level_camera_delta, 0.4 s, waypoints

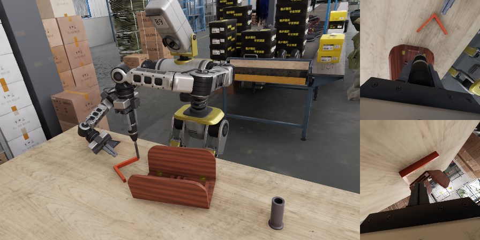R -383 632 998, 75 49 -45, 65 -39 66, 2. L -234 420 871, 0 100 0, 35 0 94, 38. Base. Camera 1462, -4 43 90, 100 10 0

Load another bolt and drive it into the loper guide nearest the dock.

R555490427449488483499 L453495514500520501462 B500500500
